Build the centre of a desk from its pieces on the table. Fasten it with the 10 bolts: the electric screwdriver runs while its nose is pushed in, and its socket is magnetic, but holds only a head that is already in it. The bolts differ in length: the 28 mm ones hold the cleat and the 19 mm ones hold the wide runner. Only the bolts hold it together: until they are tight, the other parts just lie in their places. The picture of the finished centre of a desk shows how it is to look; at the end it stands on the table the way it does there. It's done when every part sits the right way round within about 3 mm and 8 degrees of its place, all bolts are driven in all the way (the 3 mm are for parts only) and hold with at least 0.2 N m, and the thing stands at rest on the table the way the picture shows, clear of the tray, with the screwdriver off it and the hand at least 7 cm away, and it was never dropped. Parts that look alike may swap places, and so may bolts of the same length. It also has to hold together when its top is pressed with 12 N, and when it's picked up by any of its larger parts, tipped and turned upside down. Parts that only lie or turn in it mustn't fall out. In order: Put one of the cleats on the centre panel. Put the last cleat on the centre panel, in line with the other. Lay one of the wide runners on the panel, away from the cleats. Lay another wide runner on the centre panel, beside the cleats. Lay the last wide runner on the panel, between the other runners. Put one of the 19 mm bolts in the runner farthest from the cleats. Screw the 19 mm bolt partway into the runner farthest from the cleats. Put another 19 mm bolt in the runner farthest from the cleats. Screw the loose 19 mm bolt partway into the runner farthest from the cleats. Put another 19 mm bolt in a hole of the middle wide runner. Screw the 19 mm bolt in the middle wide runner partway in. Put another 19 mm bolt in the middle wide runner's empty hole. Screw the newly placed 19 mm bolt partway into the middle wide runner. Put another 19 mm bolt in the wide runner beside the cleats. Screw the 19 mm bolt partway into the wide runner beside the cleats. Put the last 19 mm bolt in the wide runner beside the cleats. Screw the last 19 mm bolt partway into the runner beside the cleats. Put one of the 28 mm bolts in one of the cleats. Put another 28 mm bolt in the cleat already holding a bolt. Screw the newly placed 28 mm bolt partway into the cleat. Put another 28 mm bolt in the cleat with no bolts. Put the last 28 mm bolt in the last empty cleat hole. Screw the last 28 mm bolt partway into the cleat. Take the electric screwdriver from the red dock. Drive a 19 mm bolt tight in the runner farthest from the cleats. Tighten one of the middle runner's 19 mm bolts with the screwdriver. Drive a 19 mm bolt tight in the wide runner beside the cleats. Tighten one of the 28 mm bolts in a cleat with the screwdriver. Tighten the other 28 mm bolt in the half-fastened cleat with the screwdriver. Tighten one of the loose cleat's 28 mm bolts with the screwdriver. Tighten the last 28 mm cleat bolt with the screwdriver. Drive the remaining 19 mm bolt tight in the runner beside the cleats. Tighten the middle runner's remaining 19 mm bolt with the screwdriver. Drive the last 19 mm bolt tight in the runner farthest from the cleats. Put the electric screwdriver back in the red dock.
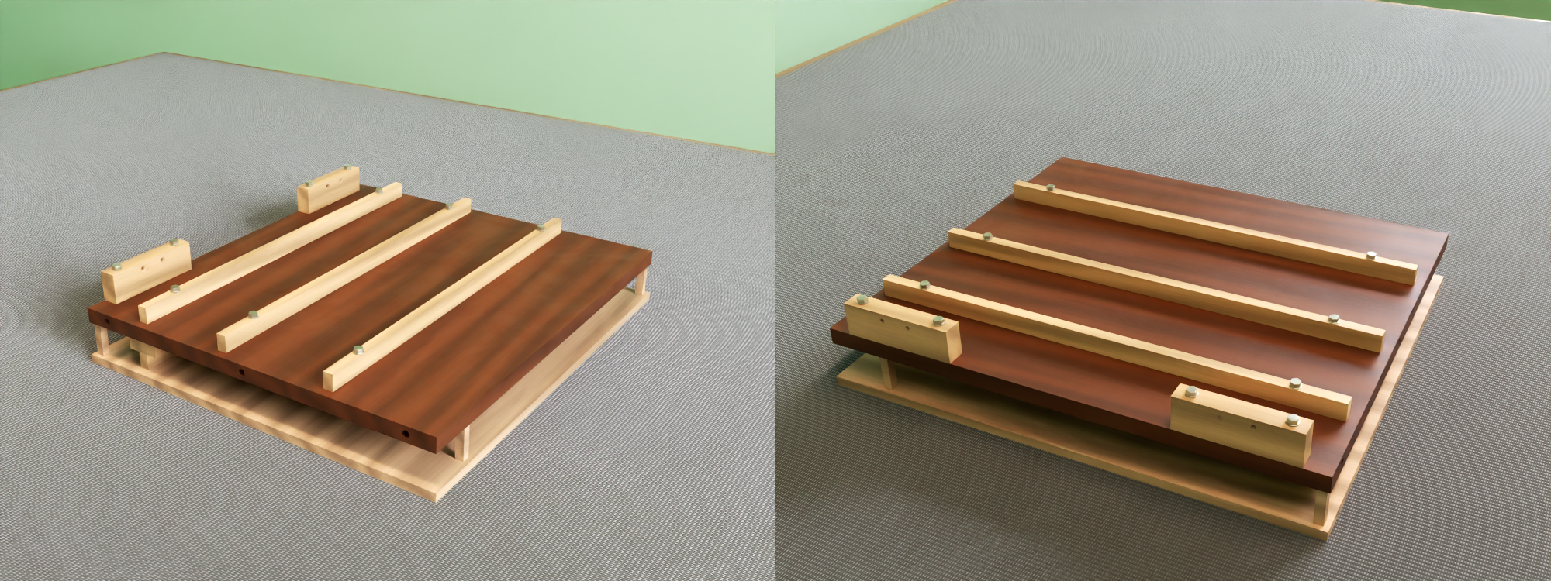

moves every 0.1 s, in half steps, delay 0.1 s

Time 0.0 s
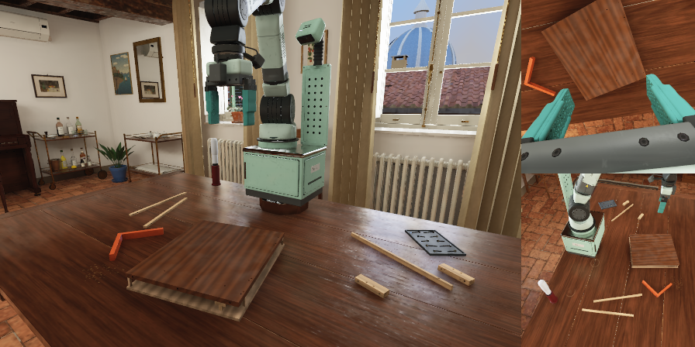C514 R480512413500600500582500443094e502423486

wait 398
R502502499
R511506494503502497500
R524514489506504493500
R543528479508506488500
R560538471513508484500
R573548468516510481500
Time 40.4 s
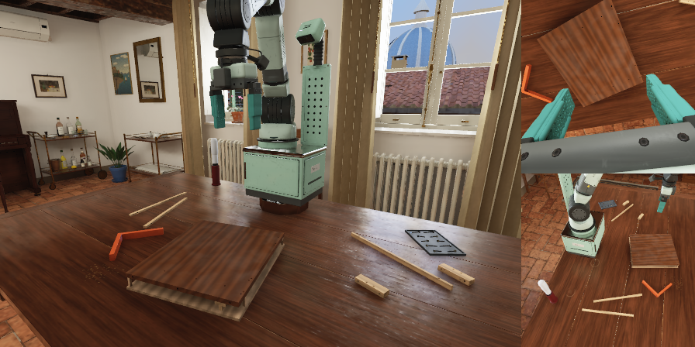C514 R485515411505600504581498441094e501425482

R582556467517512478492
R582560467517510478500
R584562468517510478500
R581564471518510480500
R577568473519510482500
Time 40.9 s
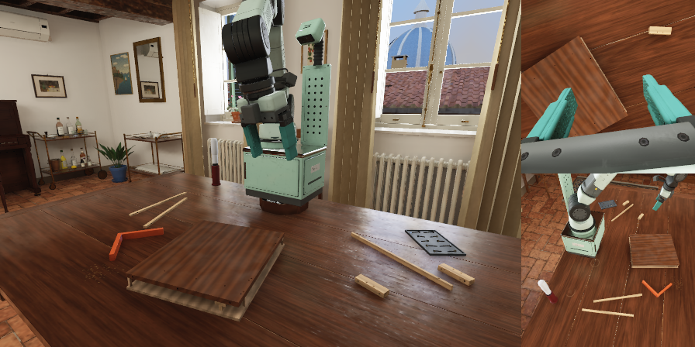C514 R506530402525595518574494433086e501438463

R574570474517510483500
R574574474517510483500
R572574477515508484500
R571578479516506485500
R568578481516508485500
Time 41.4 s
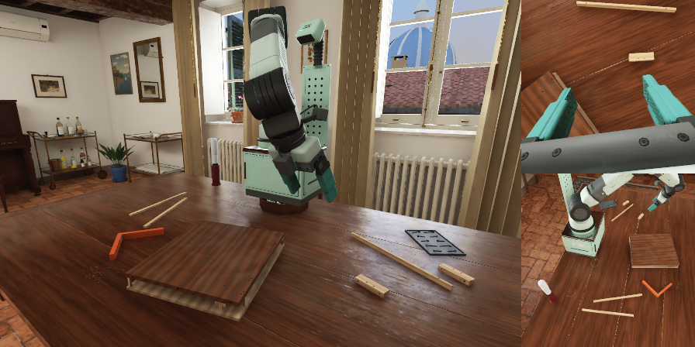C514 R526550394542586531567494426086e502457446

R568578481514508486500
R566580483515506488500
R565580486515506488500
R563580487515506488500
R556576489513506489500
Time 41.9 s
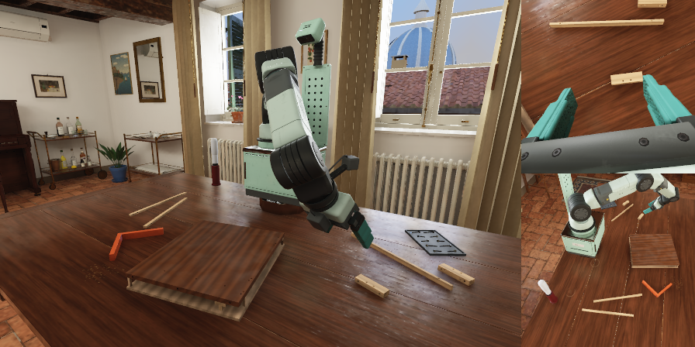C514 R545571389554574540562498421086e507484434

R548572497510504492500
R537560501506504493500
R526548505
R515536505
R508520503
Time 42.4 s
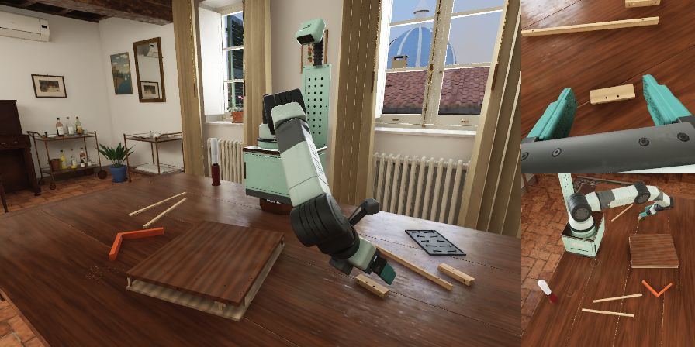C514 R556589388560567544559501419086e512506431

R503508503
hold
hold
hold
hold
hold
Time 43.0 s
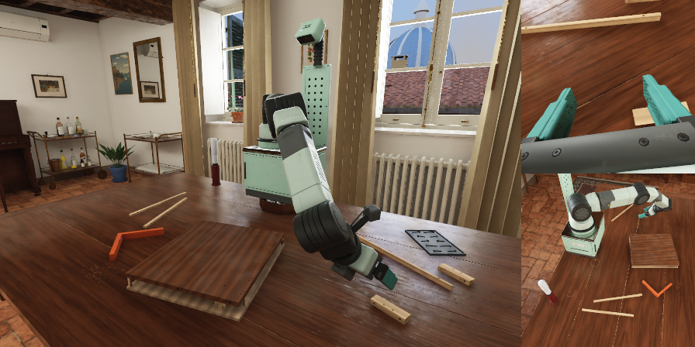C514 R558591389560567544559500419086e513508431

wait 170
R499500498499500503500
R499498492496500506500
R502494482490500512500
R503492473484500521500
R505492462479500529500
R504496449474500538500
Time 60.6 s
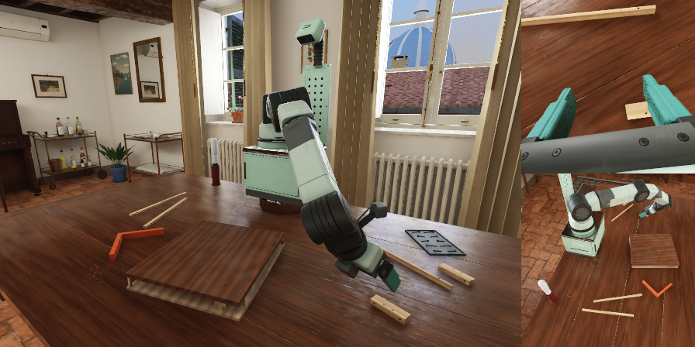C514 R558590386554575539558500419086e516503432

R504500443472500539500
R505506445475500531500
R505512457483500522500
R505514474489500515500
R504512488
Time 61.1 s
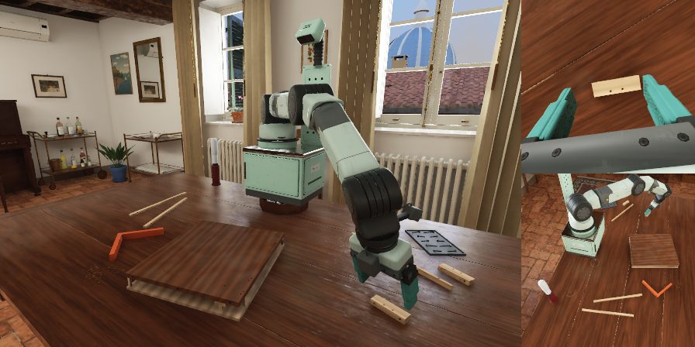C514 R559591372528594521558501419086e528502433

R500510496497500503500
hold
hold
hold
hold
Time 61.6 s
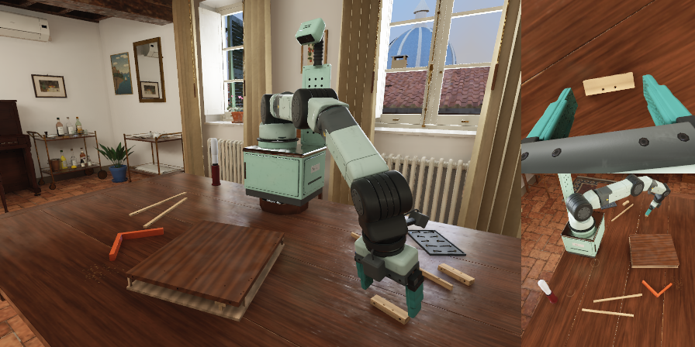C514 R559593370525595518558500419086e530504433

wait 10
R500502500
R500508500
R500514500
R500520500
R500524500
R500522500
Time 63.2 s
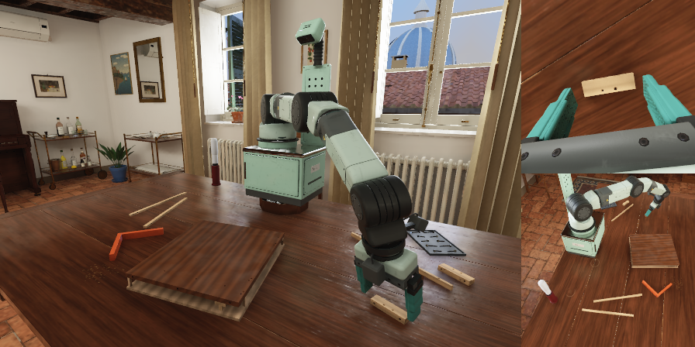C514 R559596370525595518558500419086e530506433

R500514500
R500508500
R500506500
hold
hold
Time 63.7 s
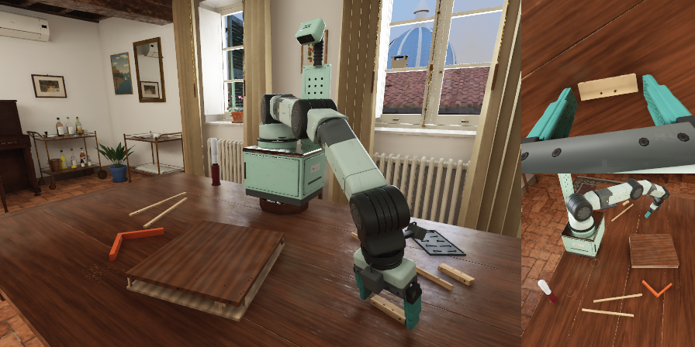C514 R559599371525595518558500419086e530510433

R499500498500500500460
R500500500500500500460
R500500500500500500460
R502500499500500500460
R500500500500500500490
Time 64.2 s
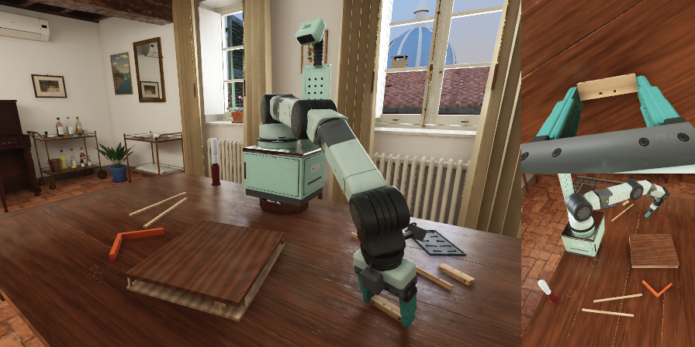C514 R559599370525595518558500419070e530510433

R500500500500500500490
R500500500500500500490
hold
hold
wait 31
R500496500
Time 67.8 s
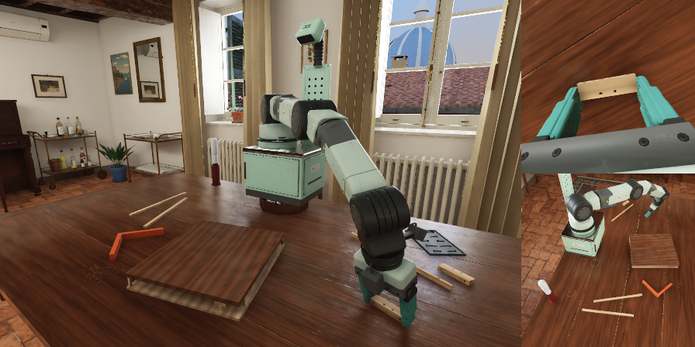C514 R559600370525595518558500419070e530511433

R498488501
R493474503500496500500
R481462505500490500500
R462454512496480501500
R441450520494468502500
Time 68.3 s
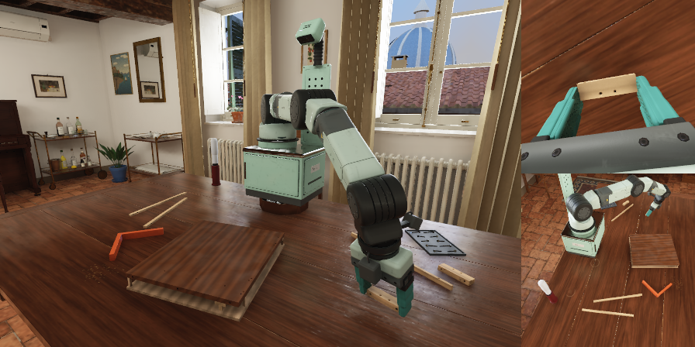C514 R556593371524595519563500422070e529504433

R422454525495458504500
R407460531495452504500
R404466534495448504500
R403468537497448503500
R402472540498446505500
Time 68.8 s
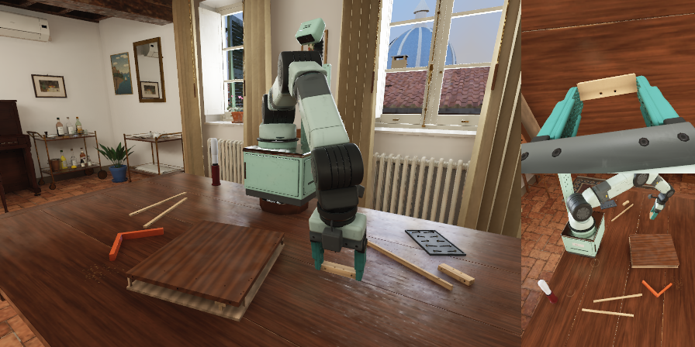C514 R533582380512597521589498455070e520482435

R402478541500446504500
R401484544501444504500
R401488548501442504500
R403496550503442503500
R405502549506444504500
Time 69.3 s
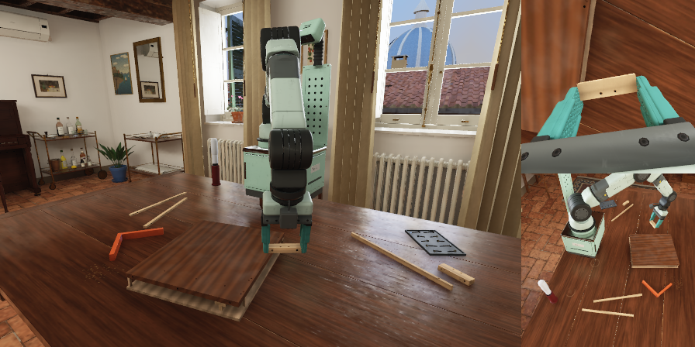C514 R507577392498597523600501506070e509468440

R408508550508444503500
R415512547507446502500
R426520543507454502500
R446524533505466502500
R464530522505478502500
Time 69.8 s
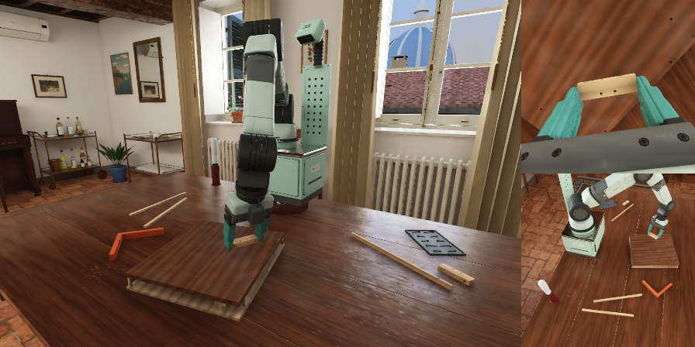C514 R485581405484596525586501552070e499463444

R481532512503488501500
R491530505
R498520501
R502512499
R502506499
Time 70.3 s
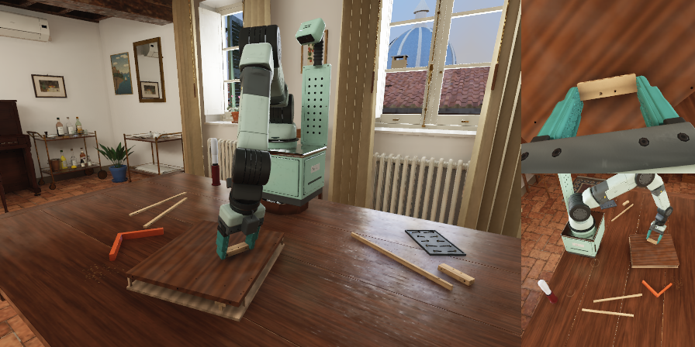C514 R481588408482595525581501559070e497467442

R500504500
hold
R500502500
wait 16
R500502500
hold
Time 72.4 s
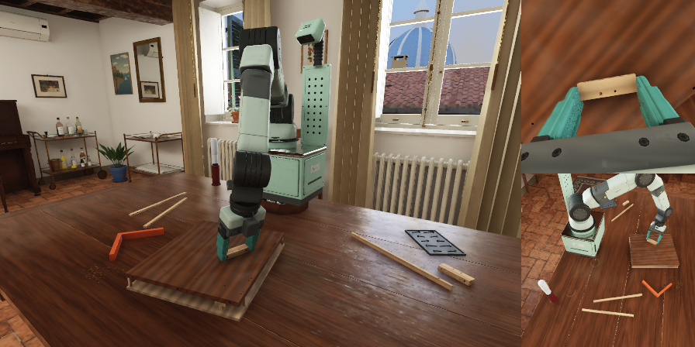C514 R481589408482595525581501558070e497467441

hold
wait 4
R500500500500500500514
hold
hold
hold
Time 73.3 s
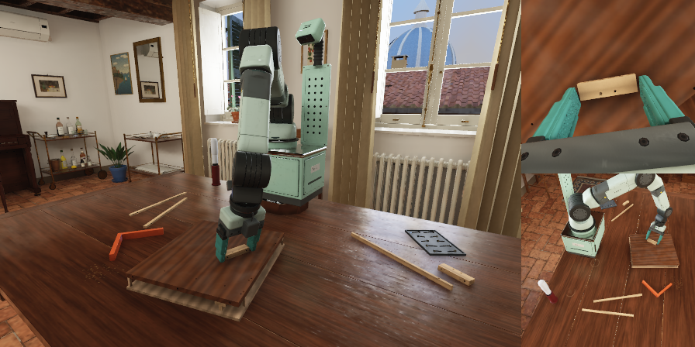C514 R481589408482595525581501558083e497468441

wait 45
R500494500
R501486497
R503474497503500501500
R503468497508500505500
R501466497515500511500
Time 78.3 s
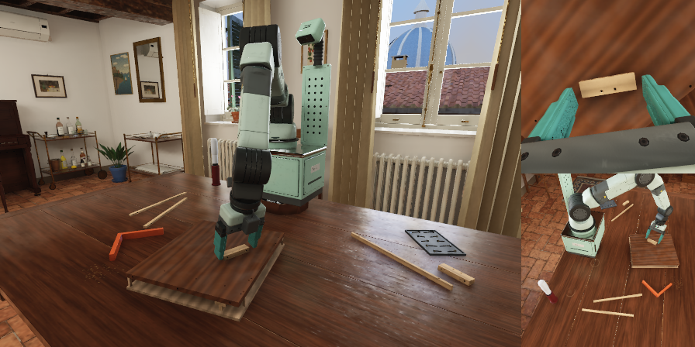C514 R481586407481595525581500558084e497466442

R498470501524500519500
R499480503536500527500
R497490503543500533505
R497496503546500536500
R497496503545500534500
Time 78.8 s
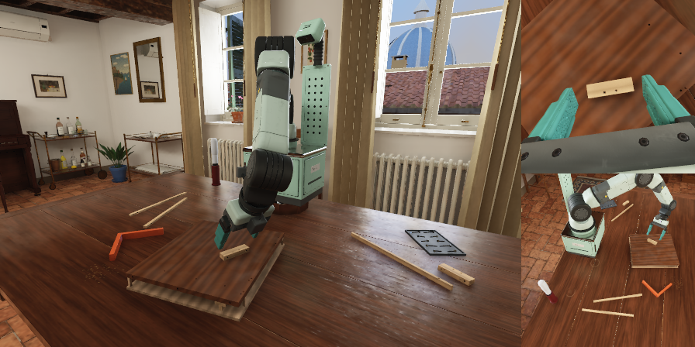C514 R481579407464580549581501558084e507475437

R498500505542500531497
R496504506533500526500
R496508506522498517500
R496510506512498510500
R495508504
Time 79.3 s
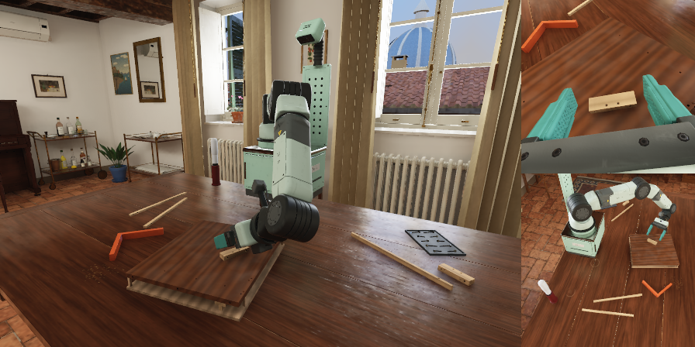C514 R481580408448549570581501559086e515501432

R496506501
hold
hold
hold
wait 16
R501504502
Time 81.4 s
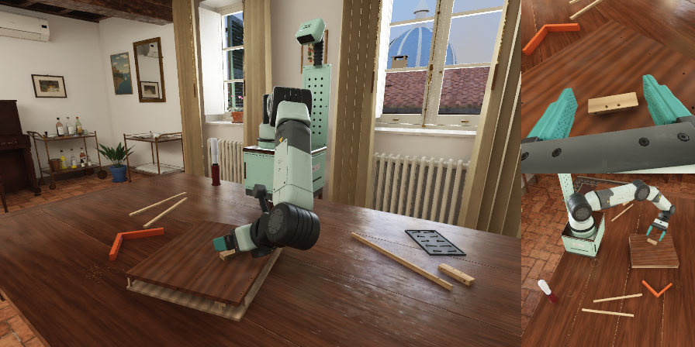C514 R480581409447547571581501559086e515503431

R501508502
R500516500
R500524500
R500526500
R500520500
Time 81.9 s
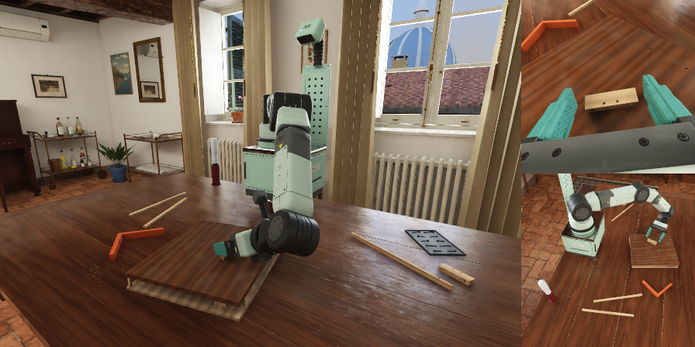C514 R480585409447547571581501559086e515506431

R500512500
R500506500
hold
R500502500
R500502500500500500460
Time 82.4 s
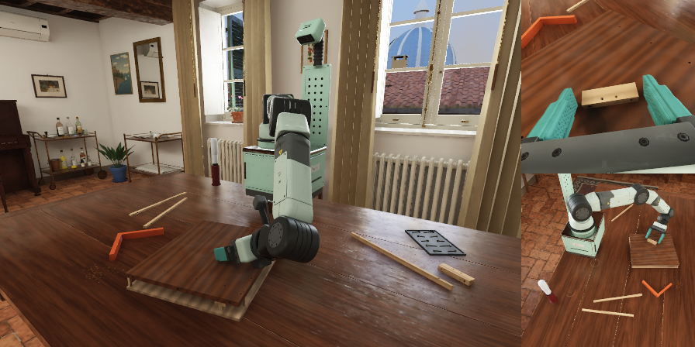C514 R480587409447547571581501559086e515510431

R500502500500500500460
R500500500500500500460
R500500500500500500460
R500500500500500500490
R500500500500500500490
R500500500500500500490
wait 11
R500498500
R500494500
R499488498
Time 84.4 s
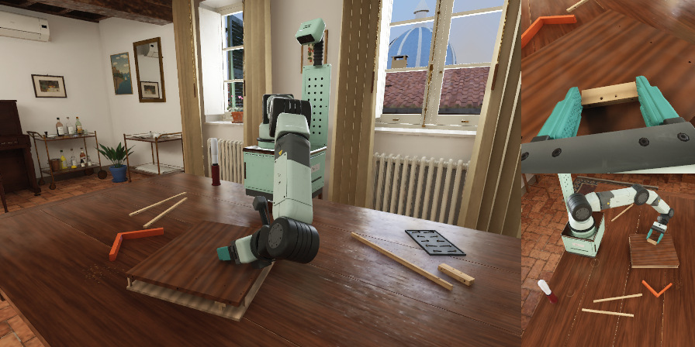C514 R480588409447547571581501559070e515510431

R501476497499500496500
R501468497497500493500
R503464490494498483500
R504470483487498473500
R505482474481498462500
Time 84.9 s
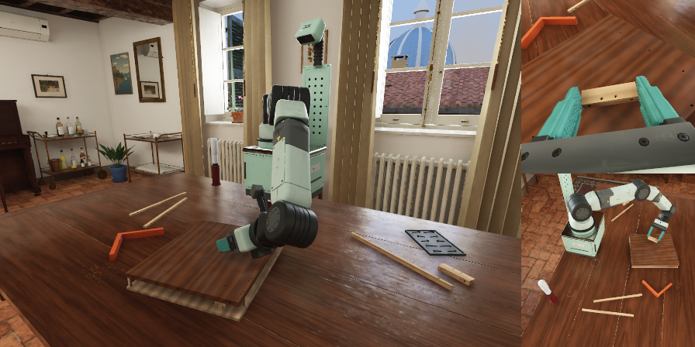C514 R480581408450552570580497560070e513500432

R508494469478496453500
R509498467474494448500
R509498462469492447500
R511500462468490450500
R510500460466488451500
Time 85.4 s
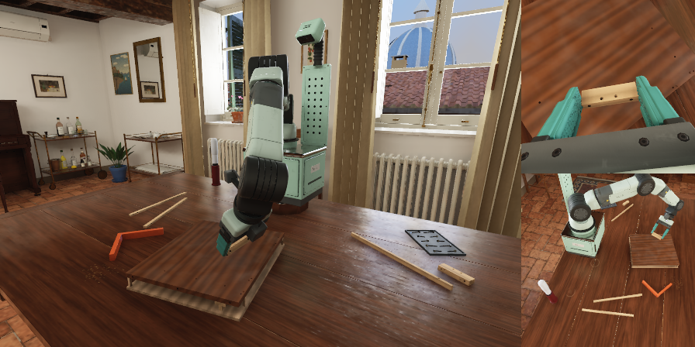C514 R482578400476582552572479566070e500483435

R510500460462486450500
R510500460461486453500
R510500460460486455500
R508502460458486456500
R509502462457486461500
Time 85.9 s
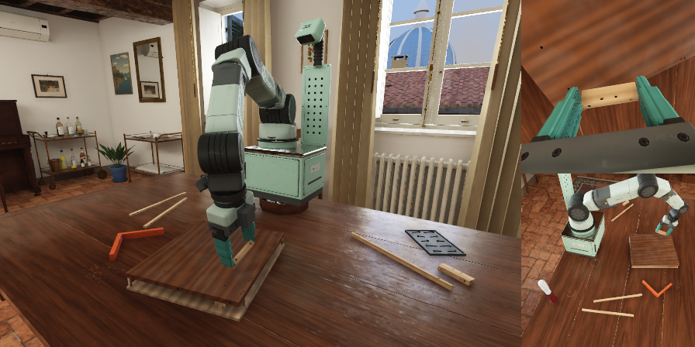C514 R485578389512598519551478583070e481473444

R509504462459488464500
R509510469463490469500
R506516476470492477500
R503524484479494484500
R502530493488496492500
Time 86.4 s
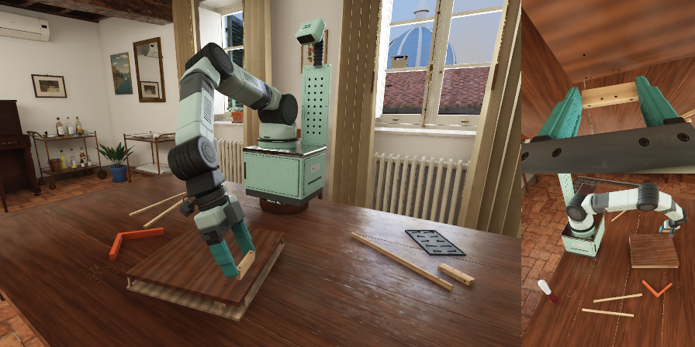C514 R487580380540591487537497593070e462478452

R501530497
R500524500
R500514500
R500508500
R500506500
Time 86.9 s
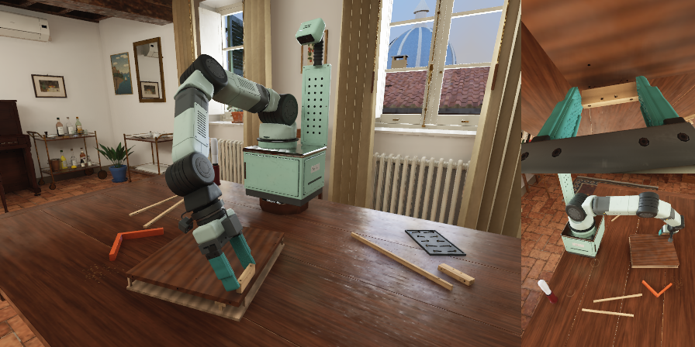C514 R487587378543589483535500593070e458484452

hold
R500502500
hold
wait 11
R500502500
R500504500
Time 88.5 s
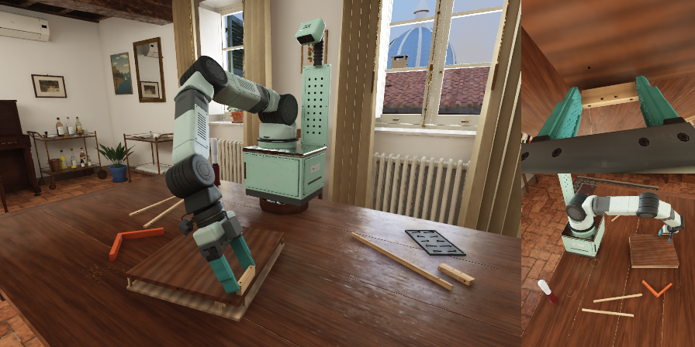C514 R487587378543589483536500593070e458485452

R500504500
R500504500
R500506500
R500506500
R500506500
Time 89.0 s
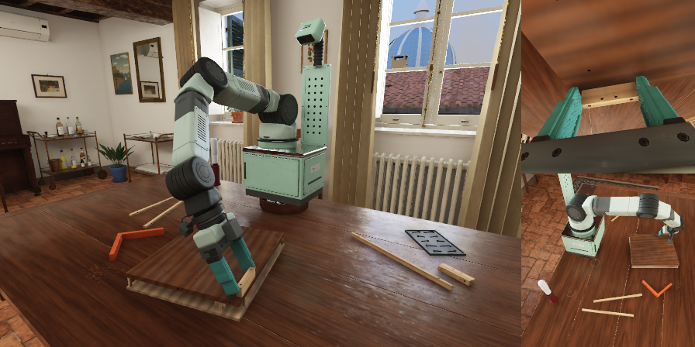C514 R487589378543589483535500594070e458486452

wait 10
R500506500500500500514
hold
hold
hold
hold
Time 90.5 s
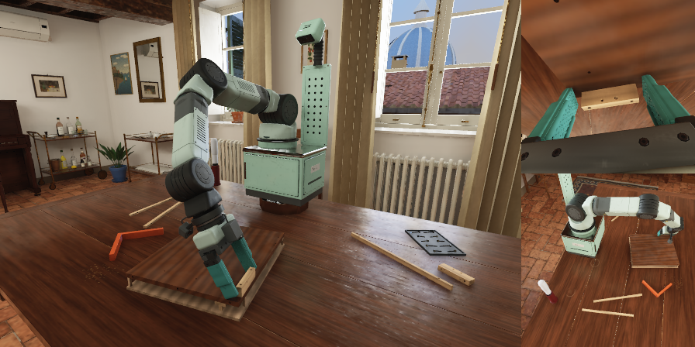C514 R487589378544588483535500594084e458487452

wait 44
R500500500
R500496500
R498490501
R499478503502504499500
R503466503503506501500
R520458501507514502500
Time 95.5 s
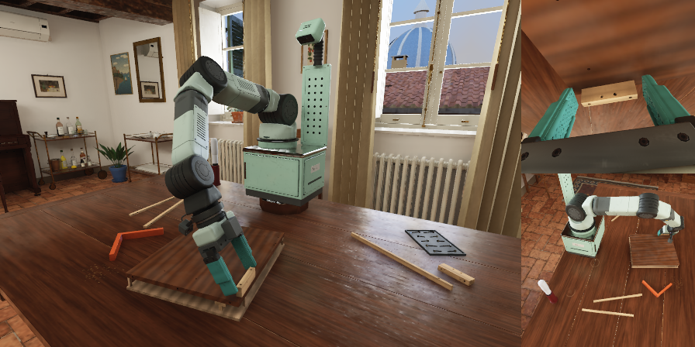C514 R487587379544588483537500593084e458485453

R541458501511522502500
R565466501516532503500
R581476499519540506505
R596480500521546505500
R599480501521548505500
